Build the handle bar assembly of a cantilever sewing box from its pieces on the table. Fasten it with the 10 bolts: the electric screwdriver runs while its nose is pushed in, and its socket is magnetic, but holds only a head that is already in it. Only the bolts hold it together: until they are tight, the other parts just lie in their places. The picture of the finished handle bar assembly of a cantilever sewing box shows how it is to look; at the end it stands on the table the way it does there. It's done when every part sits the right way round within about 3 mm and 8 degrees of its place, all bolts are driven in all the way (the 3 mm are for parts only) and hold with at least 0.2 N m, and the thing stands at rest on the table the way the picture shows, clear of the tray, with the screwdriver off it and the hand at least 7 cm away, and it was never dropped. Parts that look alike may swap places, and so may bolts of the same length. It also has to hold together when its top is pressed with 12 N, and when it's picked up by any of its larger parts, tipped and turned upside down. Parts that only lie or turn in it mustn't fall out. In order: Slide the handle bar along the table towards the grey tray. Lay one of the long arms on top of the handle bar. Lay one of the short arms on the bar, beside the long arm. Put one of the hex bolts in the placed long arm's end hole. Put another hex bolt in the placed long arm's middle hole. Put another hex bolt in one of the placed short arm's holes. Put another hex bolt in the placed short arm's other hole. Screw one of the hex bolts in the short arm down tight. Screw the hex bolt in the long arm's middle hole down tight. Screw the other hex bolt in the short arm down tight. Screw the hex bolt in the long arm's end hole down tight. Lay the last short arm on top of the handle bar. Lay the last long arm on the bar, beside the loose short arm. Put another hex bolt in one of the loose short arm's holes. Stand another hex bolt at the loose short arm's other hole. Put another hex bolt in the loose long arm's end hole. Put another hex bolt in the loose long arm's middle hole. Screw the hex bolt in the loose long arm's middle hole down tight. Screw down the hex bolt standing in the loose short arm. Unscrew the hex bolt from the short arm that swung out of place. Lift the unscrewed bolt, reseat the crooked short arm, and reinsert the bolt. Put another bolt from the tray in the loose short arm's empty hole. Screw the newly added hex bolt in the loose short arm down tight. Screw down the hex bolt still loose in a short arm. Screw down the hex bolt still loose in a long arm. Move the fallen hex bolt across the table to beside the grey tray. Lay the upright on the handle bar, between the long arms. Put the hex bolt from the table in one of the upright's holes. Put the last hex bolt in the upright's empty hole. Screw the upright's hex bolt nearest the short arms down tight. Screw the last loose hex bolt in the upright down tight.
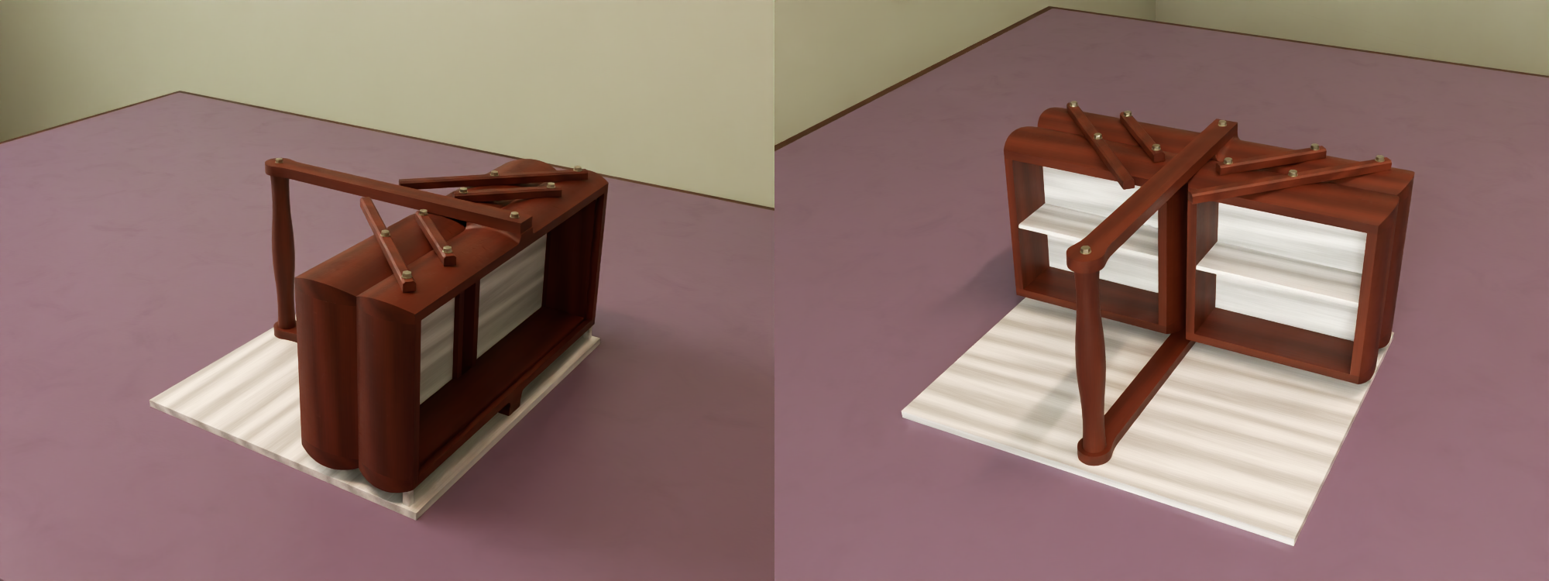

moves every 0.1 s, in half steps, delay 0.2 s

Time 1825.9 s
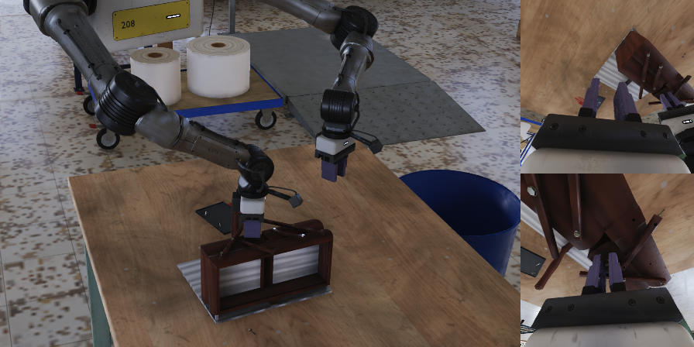C527 R503749654498600497468497405020e438659634 L551722684500600503440503420026e567656761

R500500500500620500500
R500502500500620500500
R500500500500618500500e490516505
R500500500500618500500
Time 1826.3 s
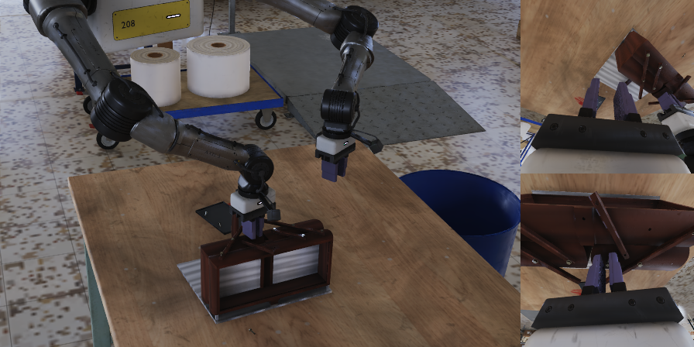C527 R503749655496600500406496466010e435663634 L551722684500600503440503420026e567656761

R500500500500618500500
R499500502500620500500
R499500502500620500500e490520505
R500500500500620500500
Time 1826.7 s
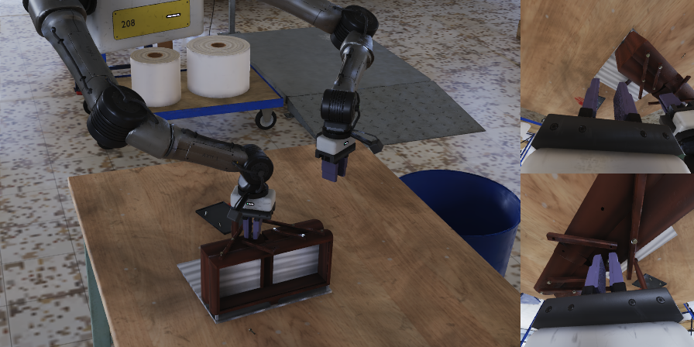C527 R503749657497600502409496542010e432667636 L551722684500600503440503420026e567656761

R500500500500620500500
R500500500500618500500
R500502500500618500500e491522513
R500500500500620500500
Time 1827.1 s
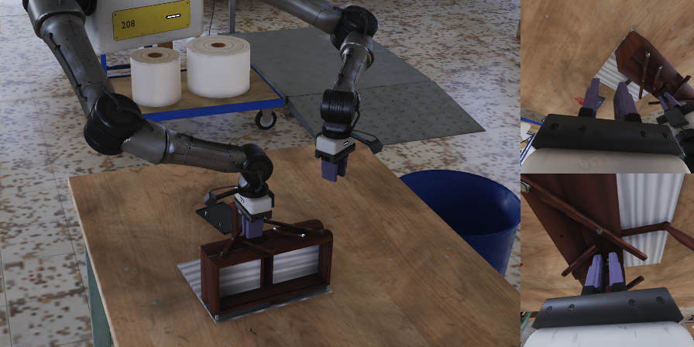C527 R505748657501600504487496599010e429673638 L551722684500600503440503420026e567656761

R502500501500620500500
R500502503500618500500
R499502502500618500500e490526518
R498500499500620500500
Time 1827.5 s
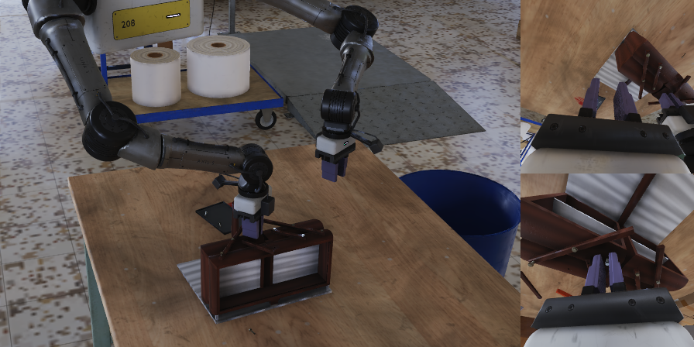C527 R506749656503600503561496579010e427678642 L551722684500600503440503420026e567656761

R500500497500620500500
R502502501500618500500e490528523
R502502501500618500490
R500500500500618500500
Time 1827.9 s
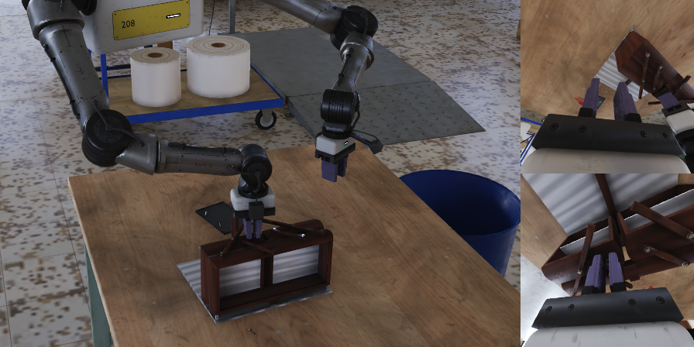C527 R506749654504600500600496501010e425684646 L551722684500600503440503420026e567656761

R500500500500618500500e492526530
R500500500499588502500
R500500500498540499500
R500500500498510499500
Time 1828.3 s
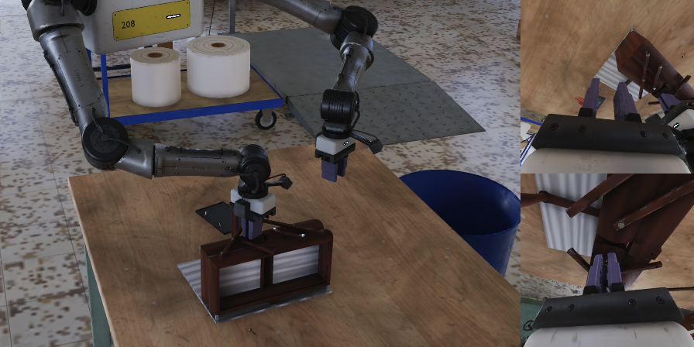C527 R505749653502600497566497425006e424690652 L551722684500600503440503420026e567656761

hold
hold
hold
hold
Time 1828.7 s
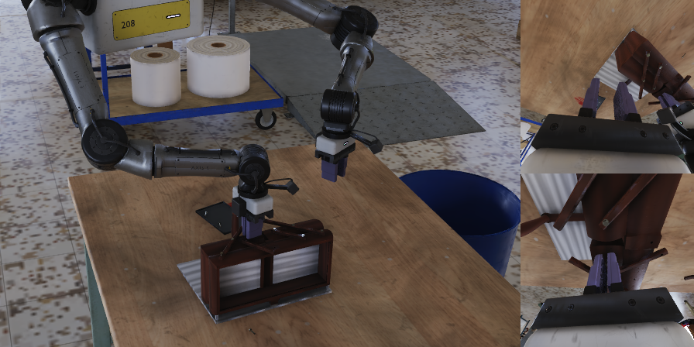C527 R504749653502600496558496419006e423690653 L551722684500600503440503420026e567656761

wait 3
R500500500500498500500
R500500500500464500500
R500500500500416500500
R500500500500390500500e508470467
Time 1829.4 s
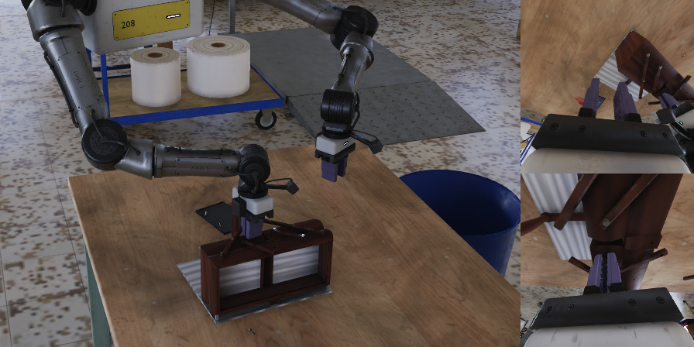C527 R505749653503600497573496432006e423689652 L551722684500600503440503420026e567656761

R501500498500382500500
R500500500500380500500
R500500500500380500500
R500500500500382500500e513468474
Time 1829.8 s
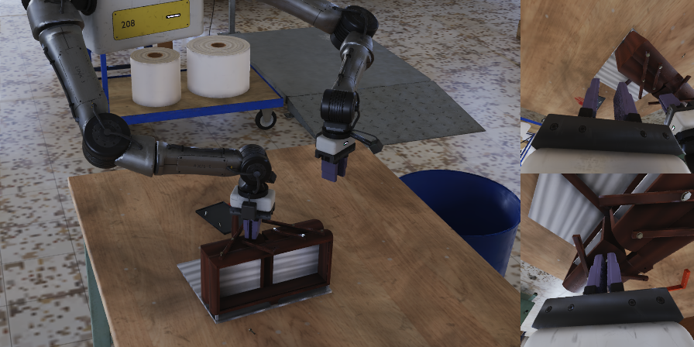C527 R506749654504600500600496502006e425683645 L551722684500600503440503420026e567656761

R500500500500382500500
R500500500500382500500
R500500500500382500500
R500500500500380500500e513470482
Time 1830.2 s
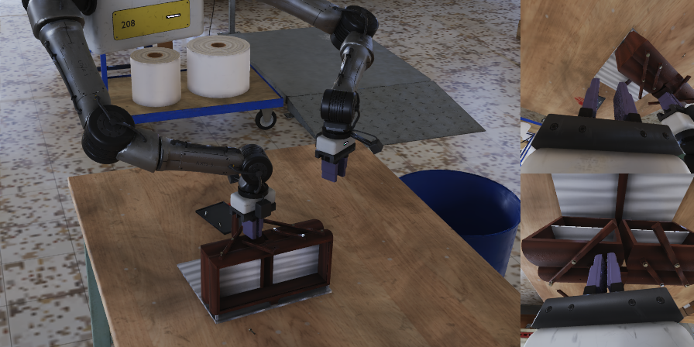C527 R506749656503600503552496585006e427677641 L551722684500600503440503420026e567656761

R500500500500380500500
R500500500500380500500
R500500500500380500500
R498500499500380500500e515472489
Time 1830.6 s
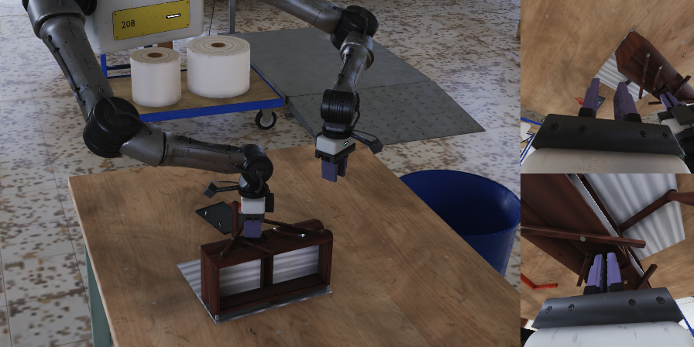C527 R505749657500600505476496597006e430671637 L551722684500600503440503420026e567656761

R498500499500382500500
R500500500498382499500
R500500500498382499500
R500500500500380500500e517476493
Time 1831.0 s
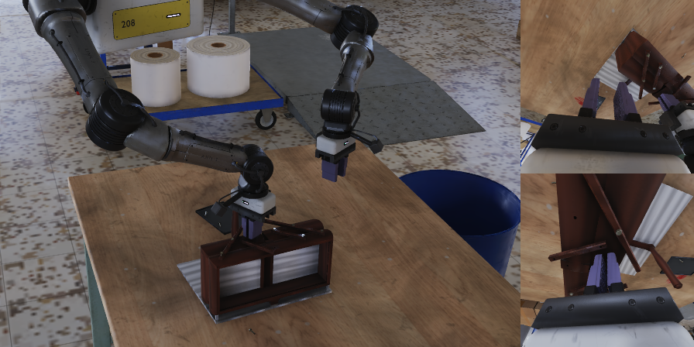C527 R503749657497600503409496542006e433666635 L551722684500600503440503420026e567656761

R500500500499380502500
R500500500500380500500
R500500500500380500500
R500500500500382500500e514478496
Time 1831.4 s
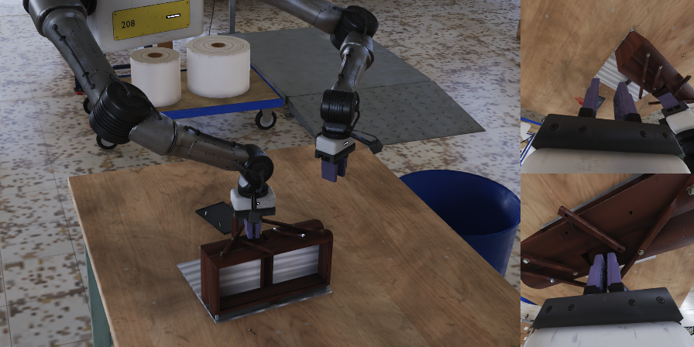C527 R502749655496600499416496445006e436662634 L551722684500600503440503420026e567656761

R500500500500380500500
R500500500500380500500
R500500500500384500514
R500500500501452498504
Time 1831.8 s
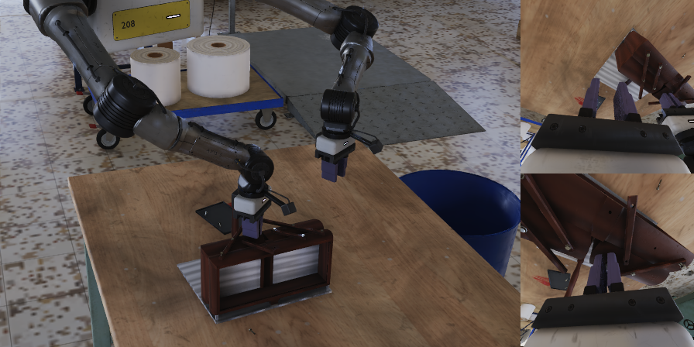C527 R503749654499600496490496401006e438658634 L551722684500600503440503420026e567656761

R500500500500548500500e497502500
R500500500500604500500
R503500500500618500500
R500500500500620500500e490516502
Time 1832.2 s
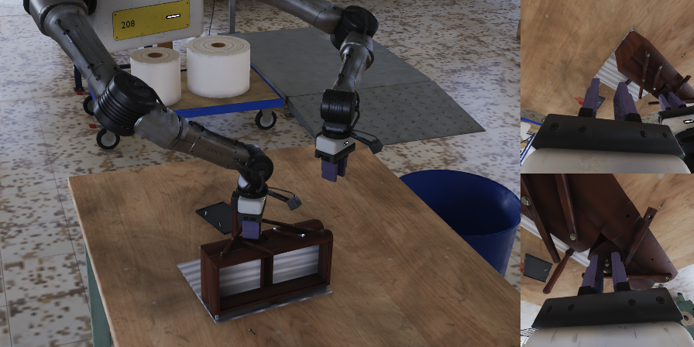C527 R503749654498600497456496410011e438658634 L551722684500600503440503420026e567656761

R500500500500620500500
R500500500500620500500
R500500500500620500500e489518504
R500500500500618500500
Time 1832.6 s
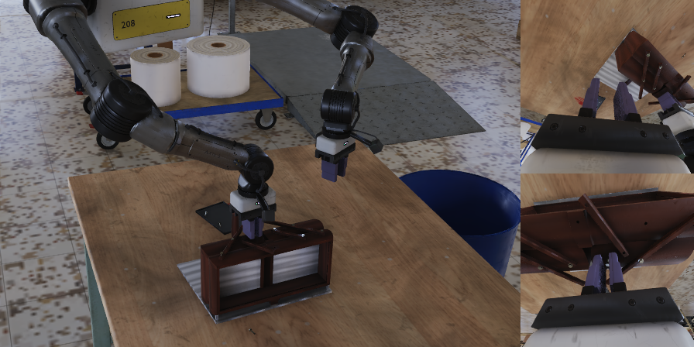C527 R503748655496600500405496468010e435662634 L551722684500600503440503420026e567656761

R500500500500618500500
R500502500500620500500
R500502503500620500500e491520508
R500500500500620500500
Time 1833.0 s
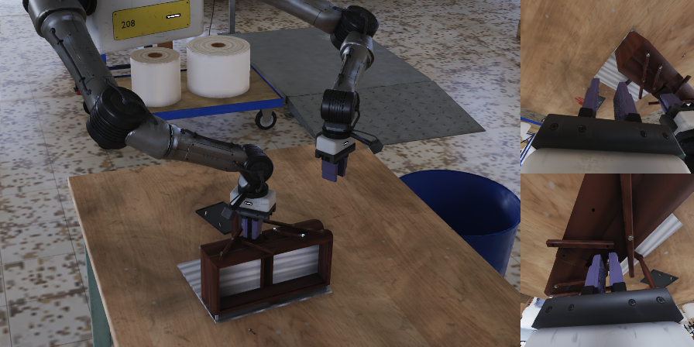C527 R504749657498600503423496563010e432667636 L551722684500600503440503420026e567656761

R501500498500618500500
R498500499500620500500
R499500502500620500500e489522512
R500500500500618500500
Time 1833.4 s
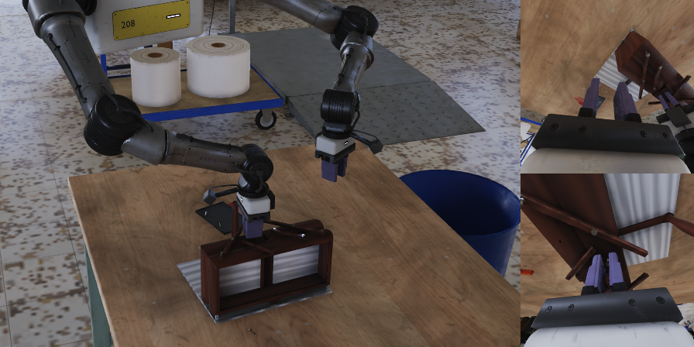C527 R505748657501600504501496600010e430672638 L551722684500600503440503420026e567656761

R501500498500618500500
R500502500500620500500e490528515
R500502500500620500500
R500500500500618500500
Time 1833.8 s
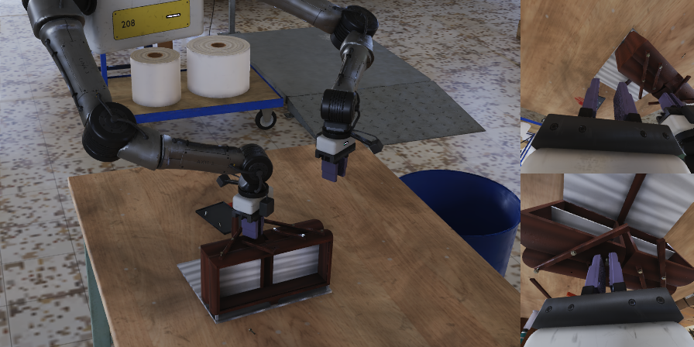C527 R506749655503600503571496570010e427678641 L551722684500600504440503420026e567656761

R499500502500618500500e489526522
R499500502500620500500
R500500500500620500490
R502502501500618500500e492528527
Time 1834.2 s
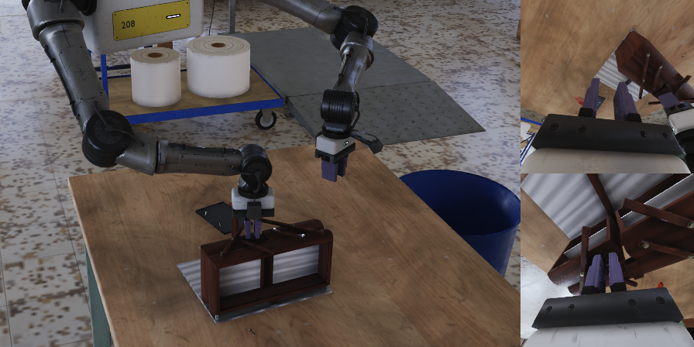C527 R506748654504600499599496488010e425684646 L551722684500600503440503420026e567656761

R502500501500616500500
R501500498498584499500
R501500498498536499500
hold
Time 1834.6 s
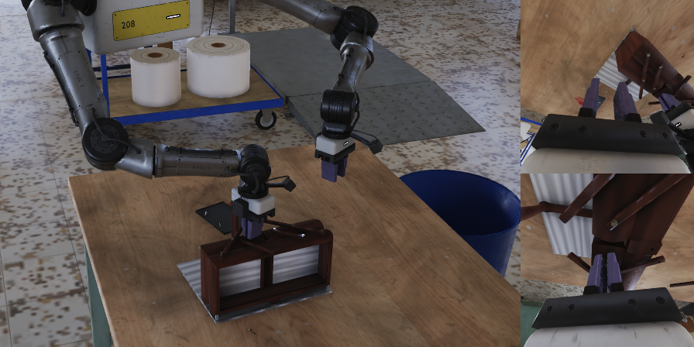C527 R505749653502600497561496421006e423690652 L551722684500600504440503420026e567656761

hold
hold
hold
R501500498500500500500
hold
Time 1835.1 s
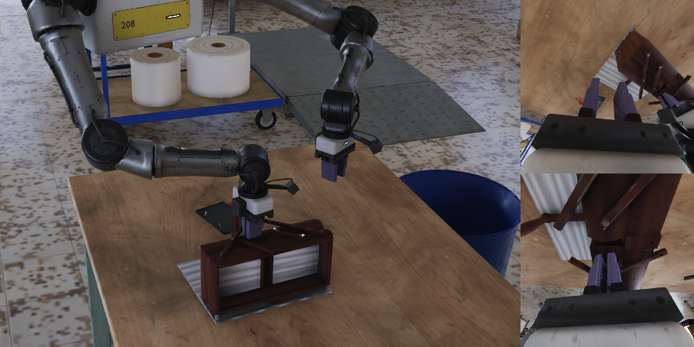C527 R504749653502600497558496419006e423690652 L551722684500600504440503420026e567656761

hold
hold
R501500498500496500500
R501500498500460500500
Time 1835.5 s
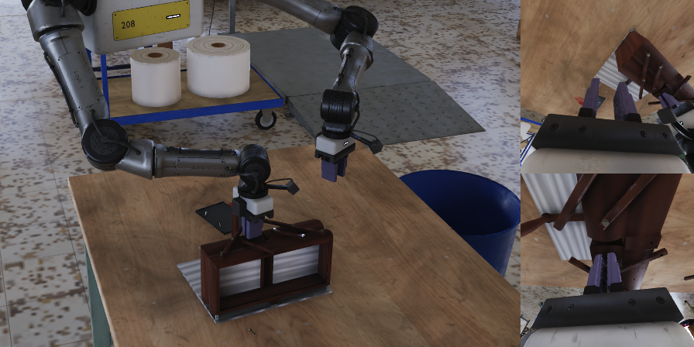C527 R505749653502600497558496419006e423690652 L551722684500600504440503420026e567656761

R501500498498412499500e505474473
R501500498498386499500
R501500498500380500500
R501500498500380500500
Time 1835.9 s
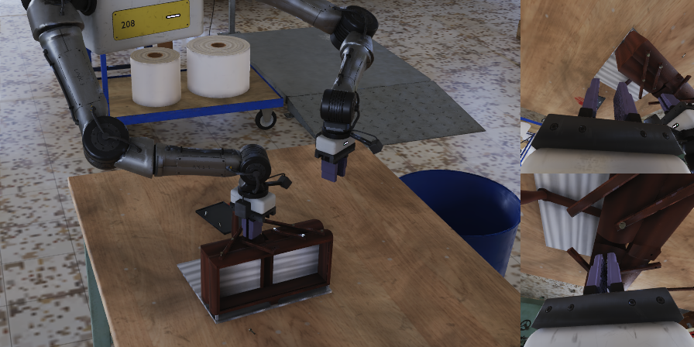C527 R505749653504600498592496460006e424686648 L551722684500600503440503420026e567656761

R500500500500380500500e511468472
R500500500500380500500
R501500498500382500500
R500500500500382500500
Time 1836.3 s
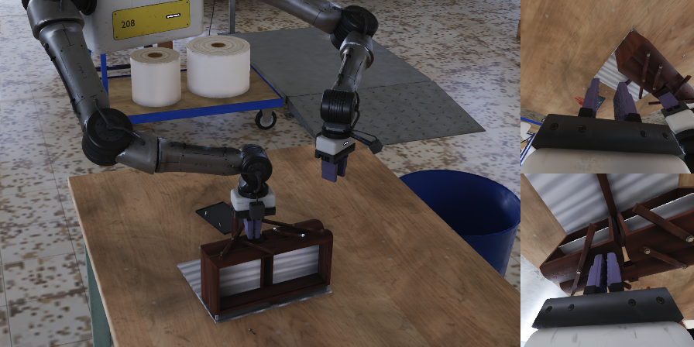C527 R506749655504600501588496547006e427679642 L551722683500600503440503420026e567656761

R500500500500380500500e514470481
R500500500500380500500
R500500500500380500500
R500500500500382500500
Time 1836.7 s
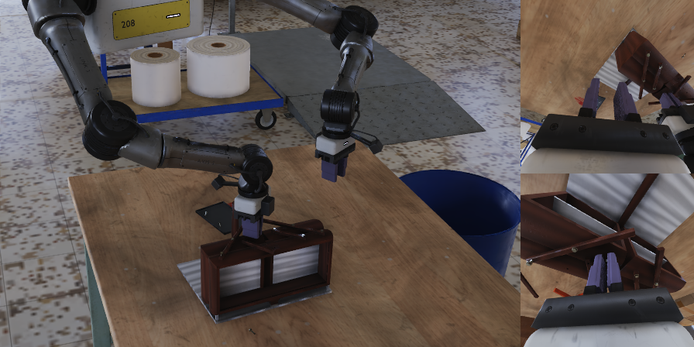C527 R505749657501600504507496600006e429673638 L551722684500600503440503420026e567656761

R500500500500382500500e516472488
R500498500500380500500
R500498500500380500500
R500498500500382500500
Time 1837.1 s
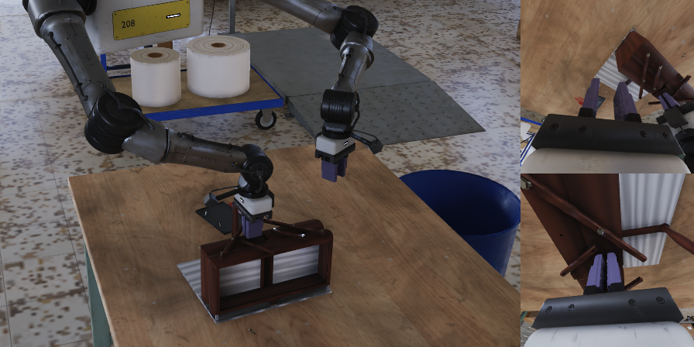C527 R504749657498600504434496575006e432668636 L551722684500600503440503420026e567656761

R500498500500382500500e515474492
R500498500500380500500
R500500500500380500500
R500500500498382499500
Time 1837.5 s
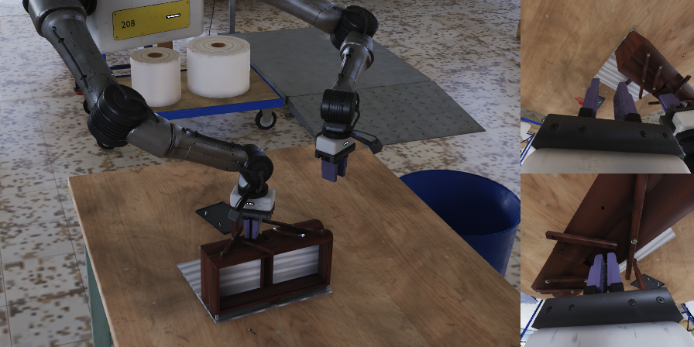C527 R503749656496600501401496485006e435663634 L551722684500600503440503420026e567656761

R500500500498380499500e514478496
R500500500500380500500
R500500500500382500500
R500498500500382500500
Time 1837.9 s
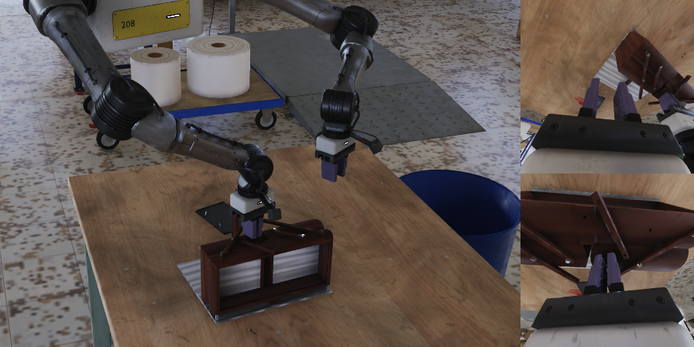C527 R503749654498600497450496413006e437659634 L551722684500600503440503420026e567656761

R500498500500386500514e513482501
R500498500500460500504
R502500501500556500500
R500500500500608500500
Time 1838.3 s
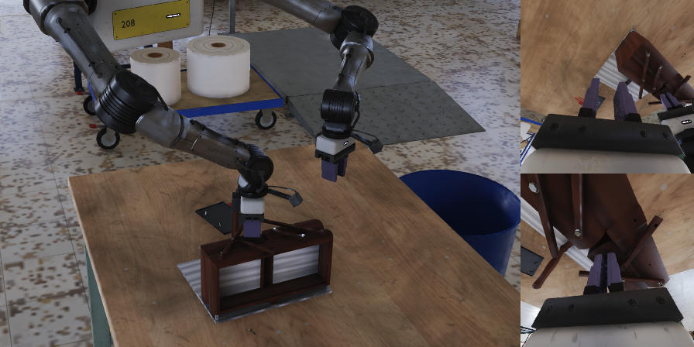C527 R503749653500600496503496400007e439656634 L551722684500600503440503420026e567656761

R501500498500618500500e490514499
R500500500500620500500
R500500500500620500500
R499500502500620500500e489516501
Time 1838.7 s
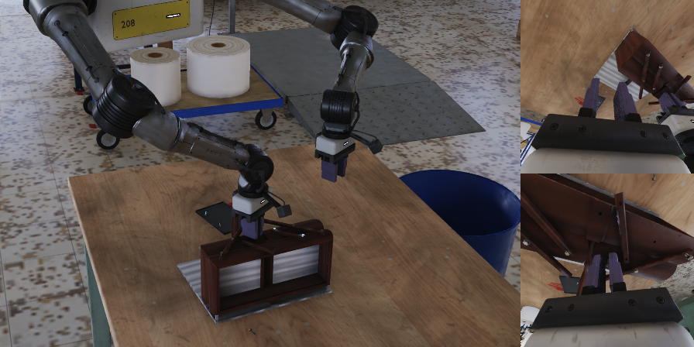C527 R503748655497600498420496441010e437660634 L551722684500600503440503420026e567656761

R500500500500618500500
R501500498500620500500
R501500498500620500500
R500502500500620500500e489518506
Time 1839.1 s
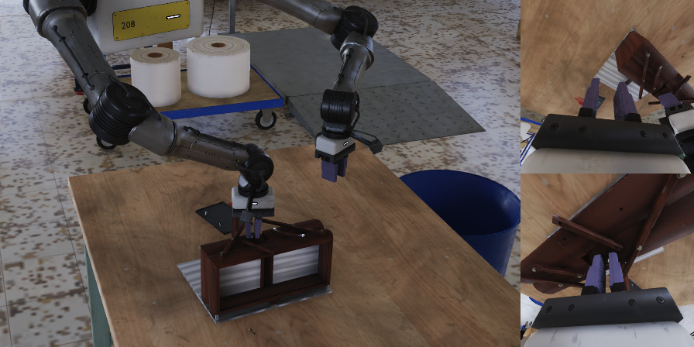C527 R503748656496600502403496526010e434664635 L551722684500600503440503420026e567656761

R500500500500618500500
R500500500500618500500
R499502502500620500500
R499502502500620500500e488522511
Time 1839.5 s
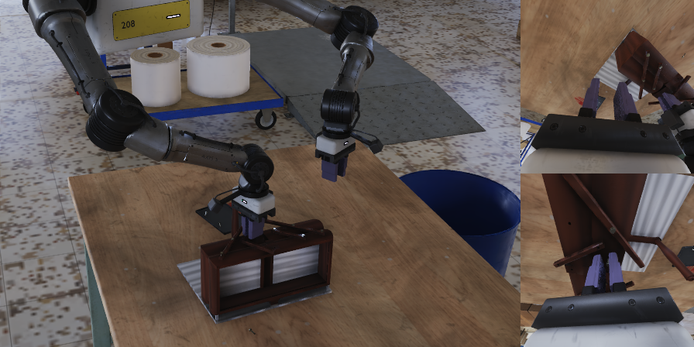C527 R505748657499600504460496591010e432669636 L551722684500600503440503420026e567656761

R500500500500618500500
R501500498500618500500
R499502502500620500500
R499500502500620500500e490524515
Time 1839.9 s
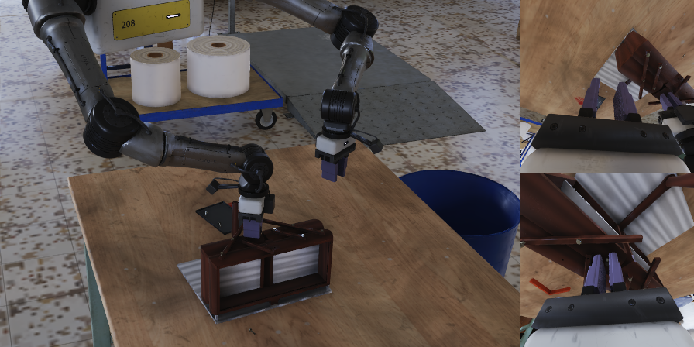C527 R506749656503600504546496589010e429675639 L551722684500600503440503420026e567656761

R500500500500618500500
R501500498500618500500
R500502503500620500500
R499500502500620500500e491526522
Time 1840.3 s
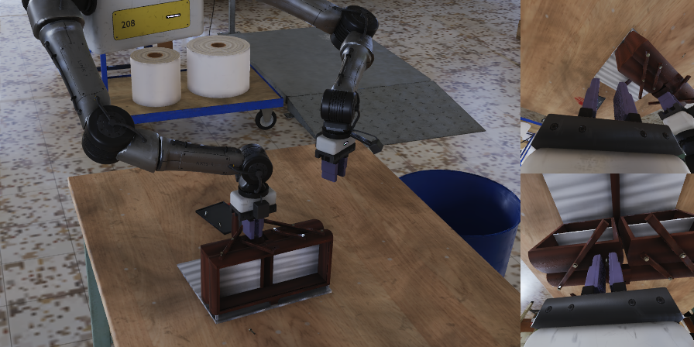C527 R506749654504600501595496530010e426680643 L551722683500600503440503420026e567656761

R500500500500618500490
R501498498500618500500
R499500502500616500500e492528527
R499500502499578502500
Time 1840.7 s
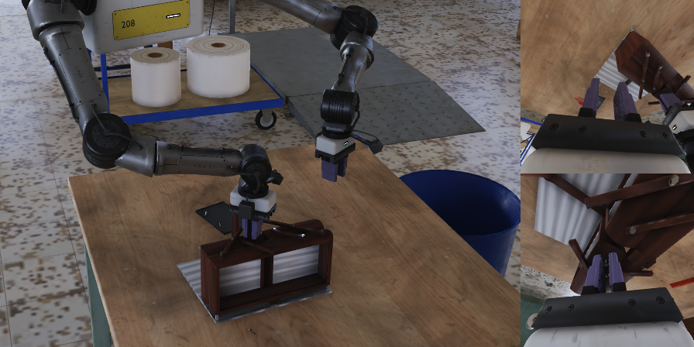C527 R505748653503600498583496444010e424687649 L551722683500600503440503420026e567656761

R500500500499532502500
hold
hold
hold
